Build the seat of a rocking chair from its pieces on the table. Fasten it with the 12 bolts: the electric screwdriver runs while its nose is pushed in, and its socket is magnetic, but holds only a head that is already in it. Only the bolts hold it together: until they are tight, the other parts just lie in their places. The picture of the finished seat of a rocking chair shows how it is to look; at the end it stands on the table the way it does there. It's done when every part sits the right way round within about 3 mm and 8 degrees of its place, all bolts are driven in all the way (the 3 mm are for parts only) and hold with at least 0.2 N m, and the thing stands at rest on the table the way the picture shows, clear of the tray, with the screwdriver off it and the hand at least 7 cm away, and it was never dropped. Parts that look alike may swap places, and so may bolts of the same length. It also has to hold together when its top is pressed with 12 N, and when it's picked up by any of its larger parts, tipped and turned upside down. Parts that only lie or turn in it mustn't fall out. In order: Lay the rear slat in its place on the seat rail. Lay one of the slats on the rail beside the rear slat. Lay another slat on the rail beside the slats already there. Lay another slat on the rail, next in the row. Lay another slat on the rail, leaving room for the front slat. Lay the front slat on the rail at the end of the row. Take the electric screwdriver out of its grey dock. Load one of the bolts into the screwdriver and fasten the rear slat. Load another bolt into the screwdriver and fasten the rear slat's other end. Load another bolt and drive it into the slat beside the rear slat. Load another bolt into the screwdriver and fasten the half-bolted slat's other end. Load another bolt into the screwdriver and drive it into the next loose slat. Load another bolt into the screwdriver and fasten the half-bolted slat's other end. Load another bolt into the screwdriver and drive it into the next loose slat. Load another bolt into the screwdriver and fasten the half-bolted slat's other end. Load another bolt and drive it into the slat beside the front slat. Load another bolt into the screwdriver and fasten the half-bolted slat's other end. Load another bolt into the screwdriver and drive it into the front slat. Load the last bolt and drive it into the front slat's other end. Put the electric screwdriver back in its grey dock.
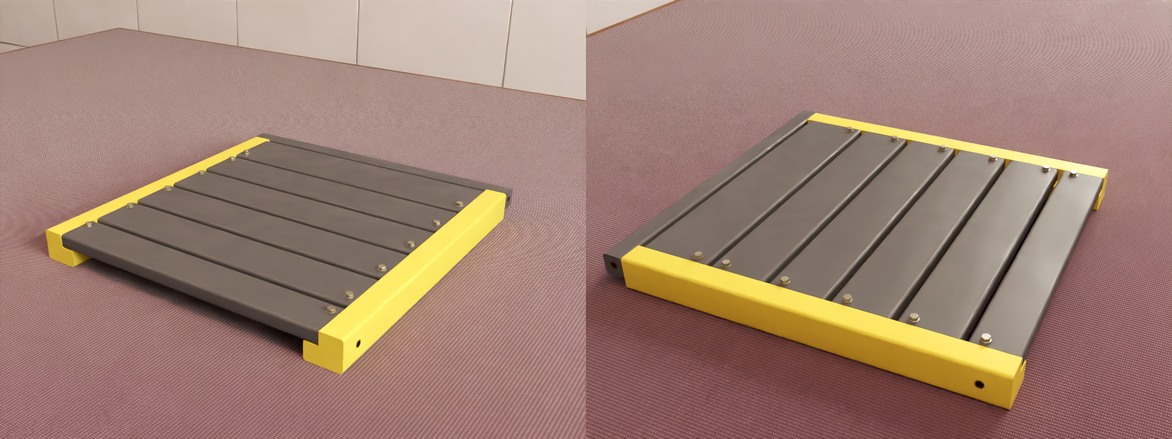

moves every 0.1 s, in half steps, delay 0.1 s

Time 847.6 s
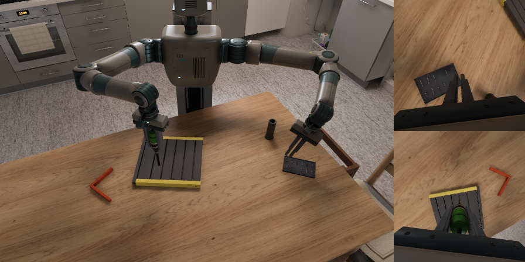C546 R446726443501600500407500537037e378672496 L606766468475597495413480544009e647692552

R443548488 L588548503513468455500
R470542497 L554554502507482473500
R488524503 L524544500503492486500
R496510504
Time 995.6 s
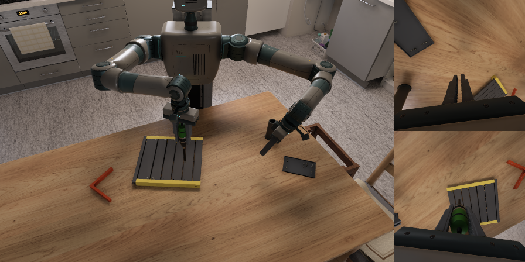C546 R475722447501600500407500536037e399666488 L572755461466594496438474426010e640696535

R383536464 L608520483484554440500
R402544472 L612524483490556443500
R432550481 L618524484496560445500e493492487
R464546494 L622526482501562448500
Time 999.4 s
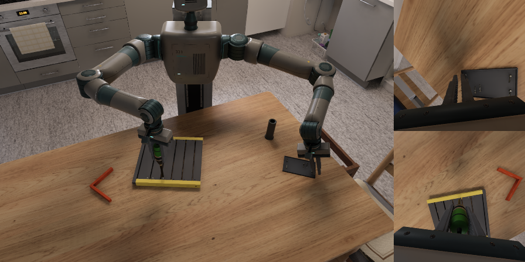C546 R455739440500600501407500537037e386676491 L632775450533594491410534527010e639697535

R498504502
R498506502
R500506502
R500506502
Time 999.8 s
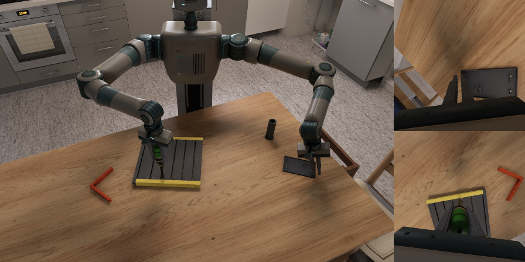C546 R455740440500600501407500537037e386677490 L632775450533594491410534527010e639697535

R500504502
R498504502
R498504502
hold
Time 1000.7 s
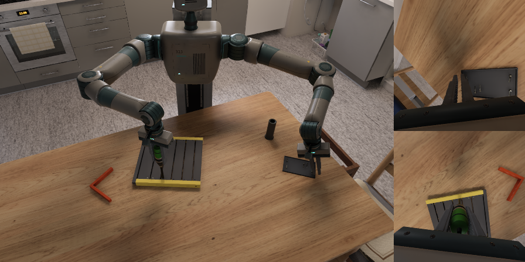C546 R455741440500600501407500536037e386679490 L632775450533594491410534527010e639697535

R500508504
R500508504
R500508504
hold
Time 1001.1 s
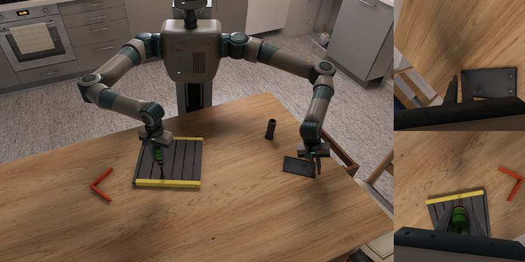C546 R455742440500600500407500537037e386681490 L632775450533594491410534527010e639696535

R498508502
hold
R498508502
hold
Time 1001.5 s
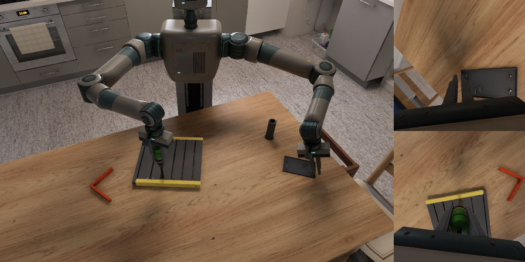C546 R455742440500600501407500537037e386682490 L632775450533594491410534527010e639696535

hold
hold
hold
Re502518498
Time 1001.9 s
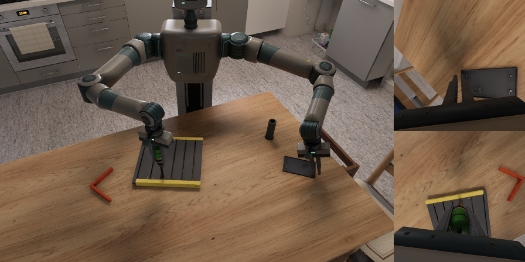C546 R455742440500600501407500536037e386682490 L632775450533594491410534527010e639696535

R500508504
hold
hold
hold
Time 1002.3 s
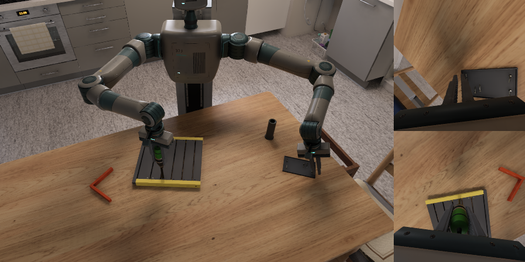C546 R455742440500600500407500537037e386683490 L632775450533594491410534527010e639696535

hold
R498508502
hold
hold
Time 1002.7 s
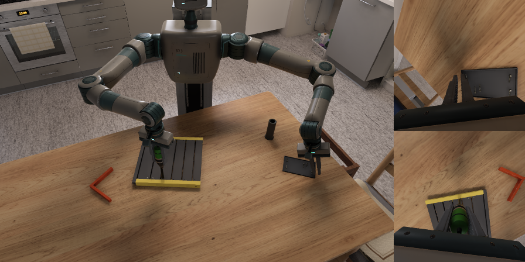C546 R455742440500600500407500536037e386683490 L632775450533594491410534527010e639696535

hold
R500508504
hold
hold
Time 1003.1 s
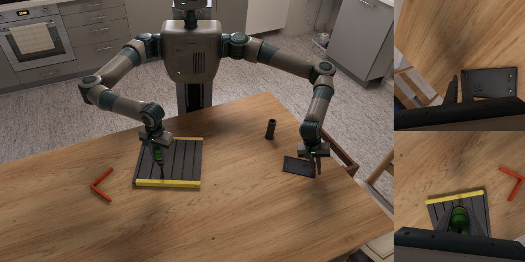C546 R455743440500600500407500537037e386683490 L632775450533594491410534527010e639696535

hold
R498508502
hold
hold
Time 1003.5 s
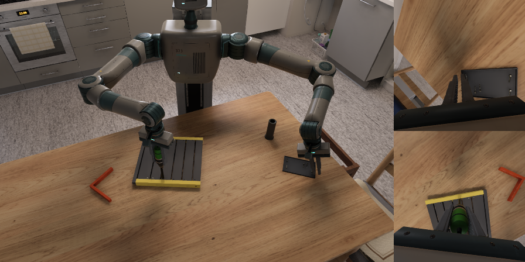C546 R455743440500600500407500536037e386683490 L632775450533594491410534527010e639696535

hold
R500508504
hold
L500500502
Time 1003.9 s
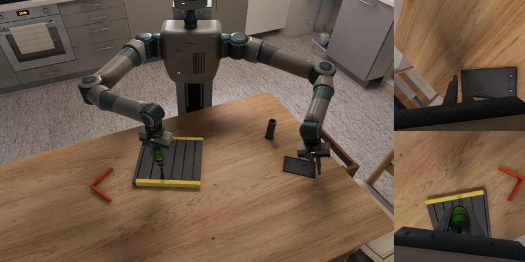C546 R455743440500600500407500537037e386683490 L632775450533594491410534527010e639696535

R498508502 L502506502
L504510502500498500500
L504512502
R500510502 L502508502
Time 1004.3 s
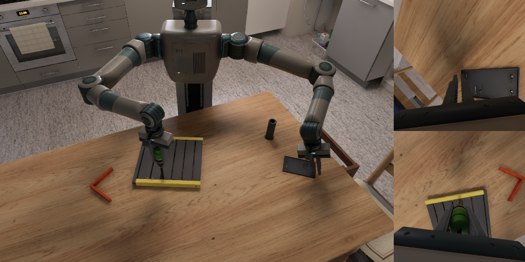C546 R455743440500600500407500536037e386684490 L633777450533594491410534526010e639697535

L498504502
L494500503
L492498503
R498508504 L492498503
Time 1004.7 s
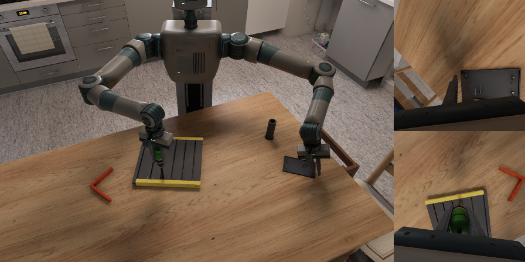C546 R455743440500600501407499536037e386684490 L632778450533594491410534526010e639697535

L491498505
L491500505
R500508502 L493498505
R500510502 L494494503500500502500
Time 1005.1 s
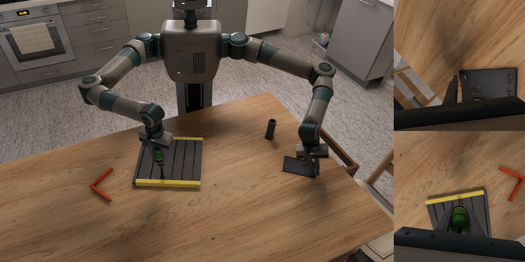C546 R455743440500600500407500537037e386684490 L631778451533594491410534526010e639698535

L496486504502500504500
L492484501503500514500
L488488503507500525500
L484494502511500533500
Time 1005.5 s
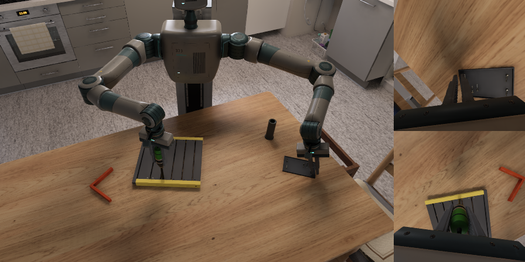C546 R455743440500600500407499536037e386684490 L630776451526596493407527527010e640697536

L479498504512500539500
L480500502510500537500
L484500502507500531500
L488498501504500521500
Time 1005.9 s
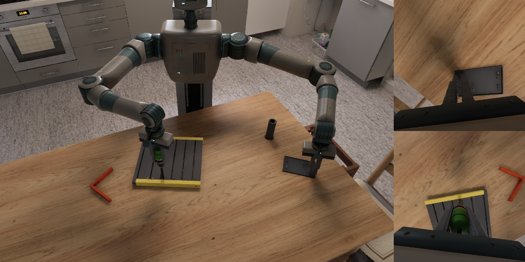C546 R455743440499600501407499536037e386684490 L627776451505600499404505528010e639697535

hold
hold
R498508504
hold
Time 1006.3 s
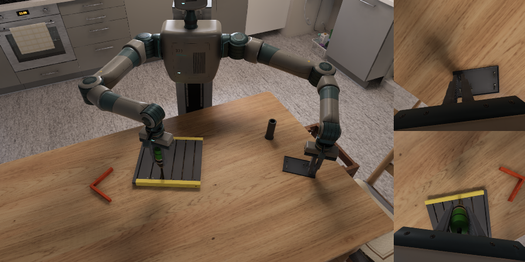C546 R455744440500600500407499536037e386684490 L626776451500600500404500528010e639698535

R498510504
hold
hold
hold
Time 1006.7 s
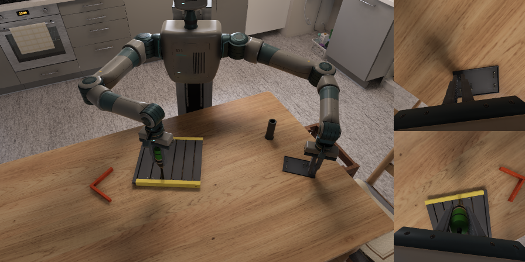C546 R455744440500600500407500536037e386684490 L626776451500600500404500528010e639697535

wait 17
L500498504
L505496515
L509494529
L512490535
L512490537
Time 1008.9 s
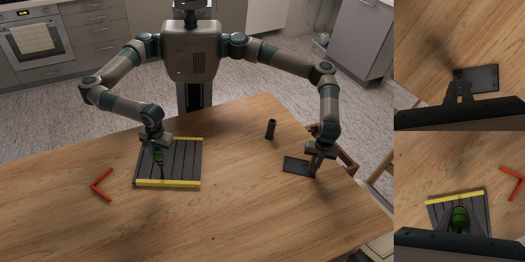C546 R455744440500600500407500536037e386684490 L627776454500600500404500528010e641697539

L507492527
hold
hold
hold
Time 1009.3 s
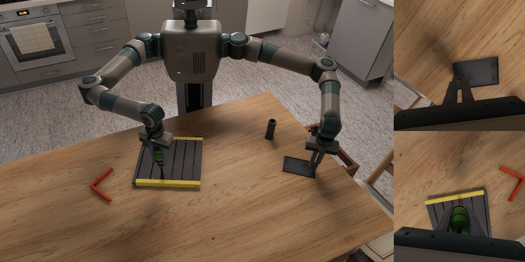C546 R455744440500600500407500537037e386684490 L629775458500600500404500528010e643696542

hold
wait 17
L496498496500498500500
L492500481500496500500
L489502469500494500500
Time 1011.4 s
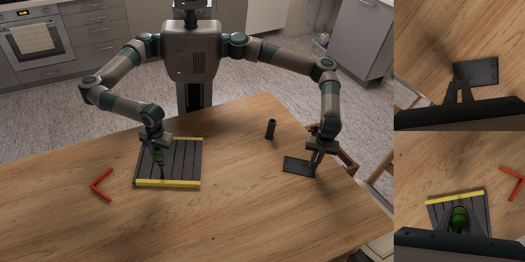C546 R455744440500600500407500537037e386684490 L629775457500600500404500527010e642697541

L488506463500492500500
L489508469
L492506481
L497502492
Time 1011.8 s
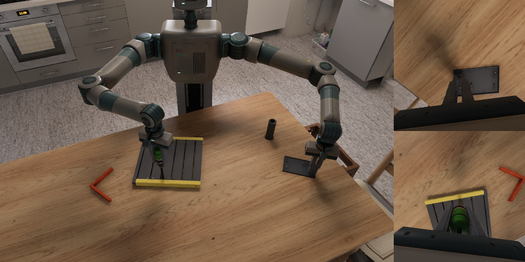C546 R455744440500600500407500537037e386684490 L627777452500600500403500523010e639698535

hold
hold
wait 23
L498488502e498490496
L496470504
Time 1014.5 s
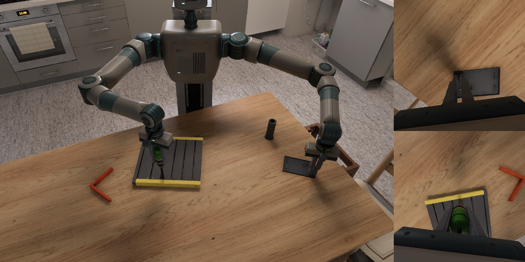C546 R455744440500600500407500537037e386684490 L627777451500600500403500524010e639698535

L490450515
L482436542500502498500
L473434570500504498500
L468444593500506500500
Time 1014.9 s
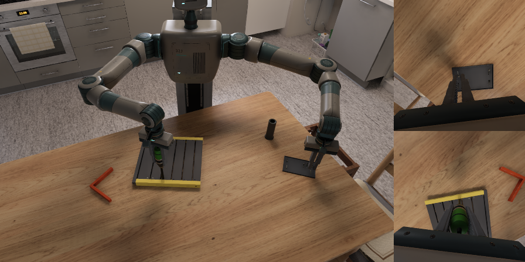C546 R455744440500600500407500537037e386684490 L624767457501600500403501524010e642694540

L468458595502506500500
R500510502 L473472584502506500500
L480484558
L489492533
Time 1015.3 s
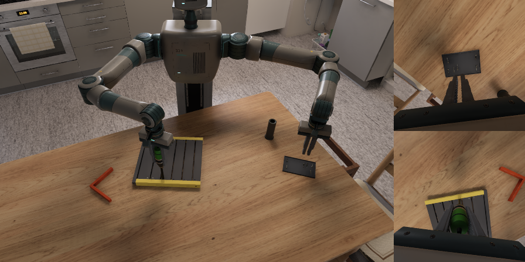C546 R455744440500600500407500537037e386684490 L620762471501600499404501528010e647691552

hold
hold
hold
hold
hold
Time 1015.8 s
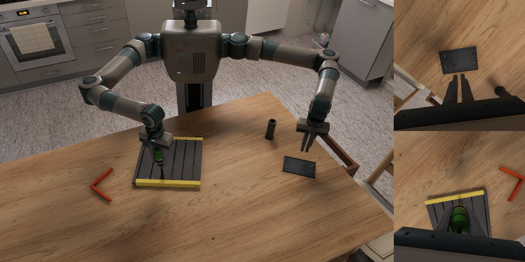C546 R455744440500600500407499536037e386684490 L619762473501600500404500528010e647691553

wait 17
L500500498
L504504484
L508512465500502500500
L516518437
L523524416
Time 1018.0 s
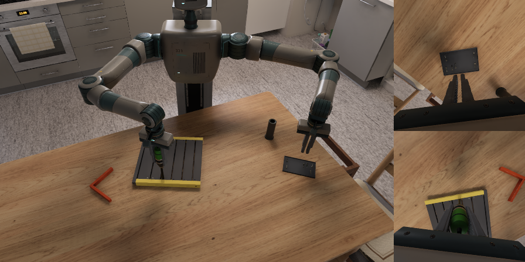C546 R455744440500600500407500536037e386684490 L621763469500600500404500528010e646692548

L525536408498502500500
L523548416498502500500e463516426
L516556443
L507552473
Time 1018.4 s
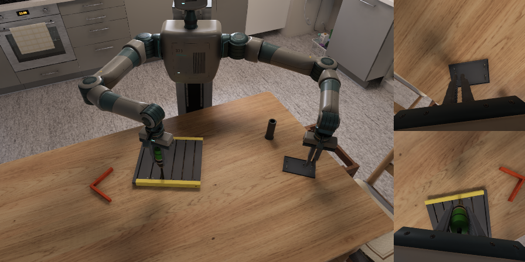C546 R455744440500600501407499536037e386684490 L625770454499600501404499530010e640695536

L501536492
hold
hold
hold
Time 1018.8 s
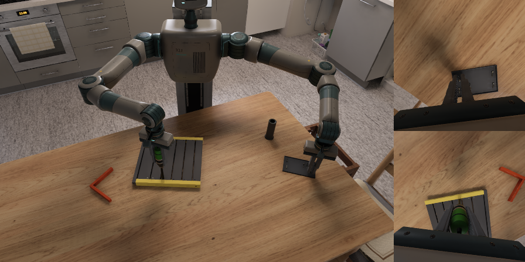C546 R455744440499600500407499536037e386684490 L625776452500600500404500530010e639697535

hold
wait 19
L500500500500498500500
L502504500500496500500
L502508498500494500500
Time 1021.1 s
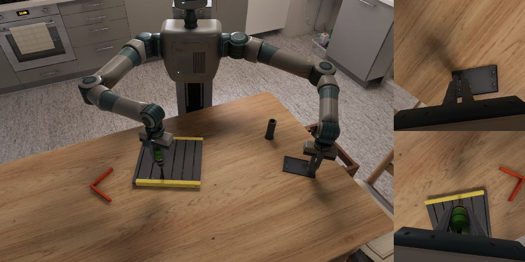C546 R455744440500600500407499537037e386684490 L626776452500600500404500529010e639697535

L500512498
L498512498
L498512500
L500510500
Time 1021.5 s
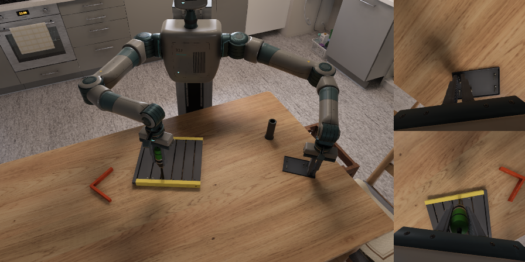C546 R455744440500600500407499537037e386684490 L626779451500600500404500527010e639698534

hold
hold
hold
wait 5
L498498502500500500490
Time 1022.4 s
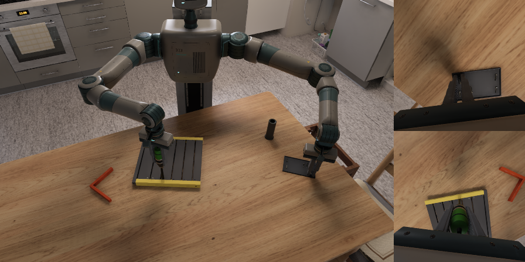C546 R455744440500600500407500537037e386684490 L626780451500600500404500527010e639698534

hold
hold
hold
L498486502
L496464502500498500500
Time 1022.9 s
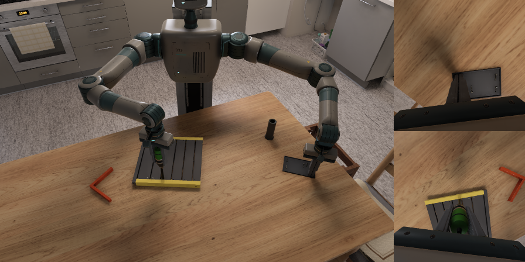C546 R455744440500600500407499537037e386684490 L626780451500600500404500527001e639698534

L475442506500486502500
L441430510501468506500
L404434516503452510500
L380452518505438515500
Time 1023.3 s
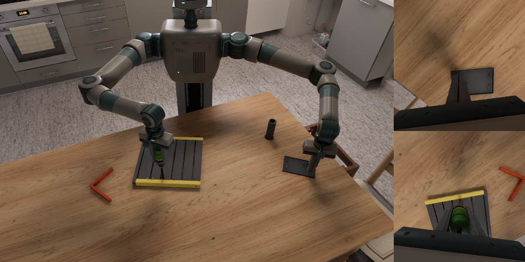C546 R455744440499600500407499537037e386684490 L620770452498600500401498516001e639695535

L367466519508432519500
L361474518511430525500e490498481
L361476520515432532500
L365474522518434536500
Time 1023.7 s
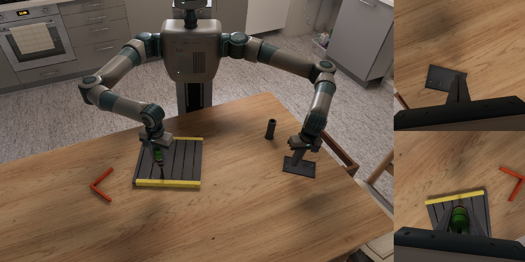C546 R455744440500600500407500537037e386684490 L598765455486599501404487476001e638695533

L367472525520436540500
L367470523524438545500
L373470521527442549500
L379470522531448551500
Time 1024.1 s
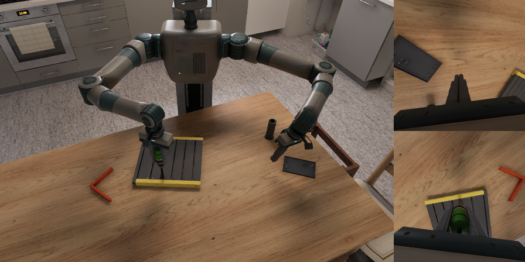C546 R455744440500600500407500537037e386684490 L575760459463593503425472440001e638697533

L385470520533452554500
L389468521534456556500
L393470521536460558500
L396472517540464560500
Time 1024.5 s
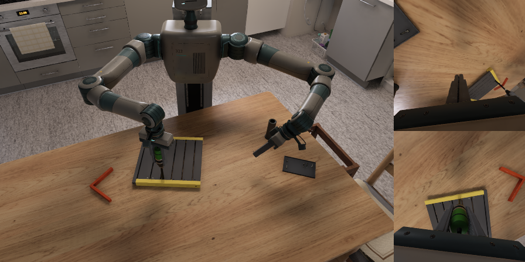C546 R455744440500600500407499537037e386684490 L555755463435576505456468416001e639701535

L400472514542468561500e492542501
L406468512542474563500
R498508502 L410464513542476563500
L414464511542478563500
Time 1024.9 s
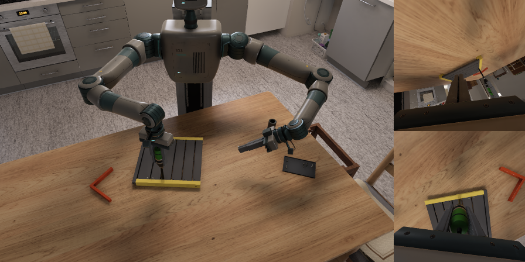C546 R455744440500600500407500537037e386684490 L538750465412546506482479404002e637709535

R498510502 L425464508538482556500
L441466504530486543500
L460472502519490528500
L478484502511494515500
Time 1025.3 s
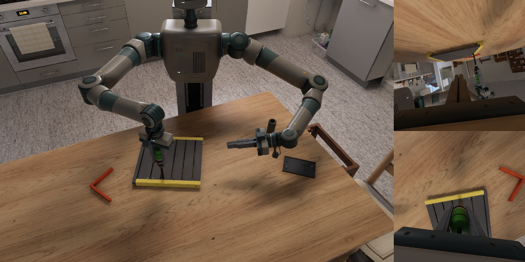C546 R455744440500600501407500536037e386684490 L526744467401516504496497400002e635717536

hold
hold
hold
hold
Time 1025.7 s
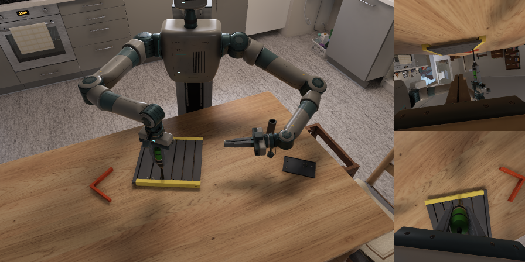C546 R455744440500600501407500536037e386684490 L524743467401511502498500400002e635718536

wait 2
R500508504
R500498504
R500482504 L498496502
R500460502
R511440507 L500494504
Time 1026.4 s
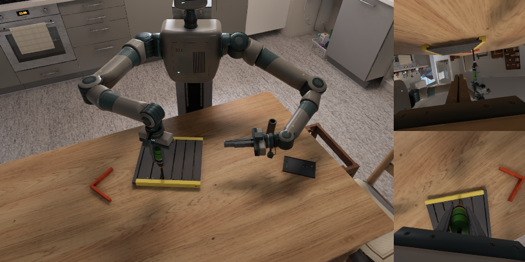C546 R455742440500600500407499537037e386682490 L524743466401512502498500400002e635718536

R544422519
R577422532 L499494506
R604428543
R616434544 L500498502
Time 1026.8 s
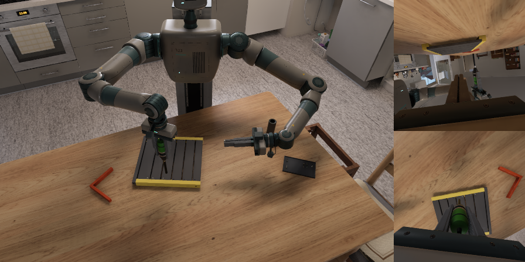C546 R464731443500600500407500537037e394675488 L524742467401512502498500400002e635718536

R618440546 L500496502
R616440546
R616440546e599452492
R618438546e602434500
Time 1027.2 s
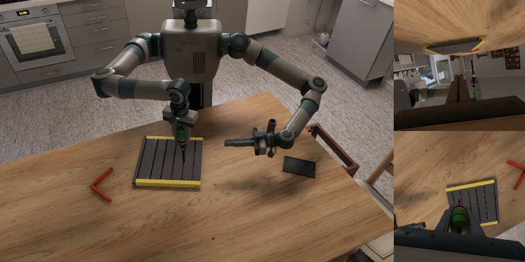C546 R484720451500600501407500537037e410668485 L524742467401512502498500400002e636718536

R616440546
R614440546
R614440546
R614442546
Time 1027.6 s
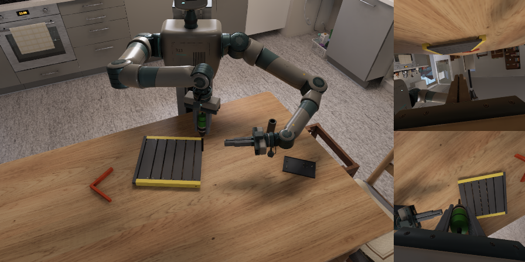C546 R505710458500600501407500537037e428658486 L524742467401512502498500400002e636718536

R608448545
R592464542
R557488528
R523508514
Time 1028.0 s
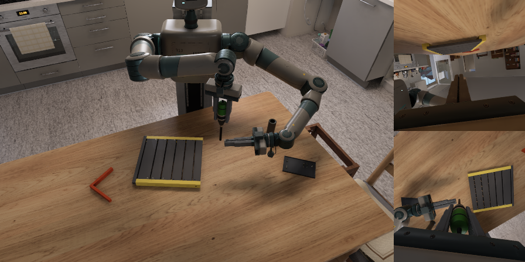C546 R523703465500600501407499537037e444654489 L525742467401511502498500400002e635718536

R502514504
R496510502
hold
R498498504 L500496504
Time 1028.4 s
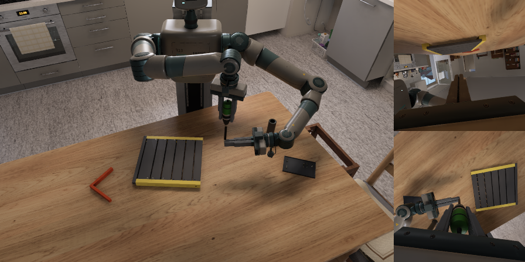C546 R525705466500600500407500537037e444655489 L524742467401512502498500400002e635718536

hold
hold
hold
hold
